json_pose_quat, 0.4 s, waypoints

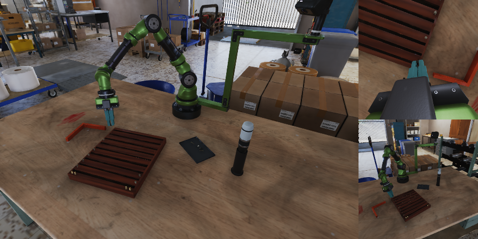R 383 -198 76, 22 20 -96, 68 -73 0, 6. Camera 871 459 586, -72 -42 -54, -51 86 1
{"arm": {"position": [0.383, -0.198, 0.076], "rotation": [0.054, -0.920, -0.363, -0.139], "gripper": 0.006}}

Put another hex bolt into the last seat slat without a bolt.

{"arm": {"position": [0.383, -0.197, 0.055], "gripper": 0.000}}
